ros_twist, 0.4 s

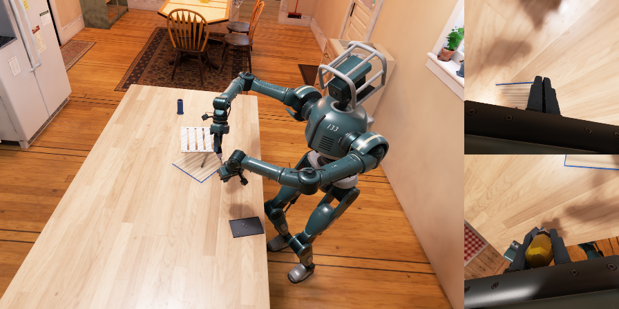R 533 -200 273, 19 33 -93, -71 -60 -36, 28. L 528 -106 150, 0 -37 -93, 100 1 0, 2. Base. Camera 1070 781 1180, -41 -65 -64, -88 47 9

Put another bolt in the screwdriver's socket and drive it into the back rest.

right_twist: {linear: {x: 0.000, y: 0.000, z: 0.000}, angular: {x: 0.00, y: 0.00, z: 0.00}}
right_gripper: {position: 0.015}
left_twist: {linear: {x: -0.001, y: -0.009, z: 0.016}, angular: {x: 0.00, y: 0.00, z: 0.00}}
left_gripper: {position: 0.000}
cmd_vel: {linear: {x: 0.000, y: 0.000}, angular: {z: 0.000}}
